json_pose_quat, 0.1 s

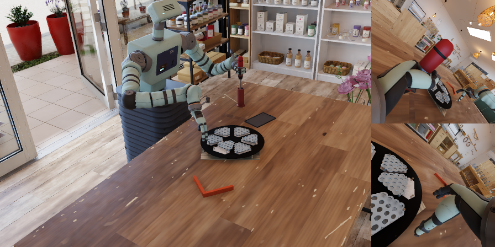R 578 -323 101, 2 -1 -100, 78 -63 2, 81, tips 12 -10 103, 18 89 104, 3 90 105. L 477 150 222, 0 -100 -2, -100 -1 10, 0, tips 29 -54 86, 17 -33 54, 5 -34 53. Base. Camera 1490 -1564 1007, -55 68 -48, 80 60 -7
{"right": {"position": [0.578, -0.323, 0.101], "rotation": [0.009, 0.903, 0.430, 0.007], "gripper": 0.081, "thumb": [0.012, -0.010, 0.103], "index": [0.018, 0.089, 0.104], "middle": [0.003, 0.090, 0.105]}, "left": {"position": [0.477, 0.150, 0.222], "rotation": [0.517, 0.530, -0.480, 0.471], "gripper": 0.000, "thumb": [0.029, -0.054, 0.086], "index": [0.017, -0.033, 0.054], "middle": [0.005, -0.034, 0.053]}, "base": [0.000, 0.000, 0.000]}

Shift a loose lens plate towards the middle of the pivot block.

{"right": {"thumb": [0.012, -0.011, 0.103]}, "left": {"position": [0.477, 0.151, 0.206], "rotation": [0.515, 0.531, -0.481, 0.470], "thumb": [0.028, -0.054, 0.085], "index": [0.018, -0.040, 0.049], "middle": [0.005, -0.041, 0.049]}}
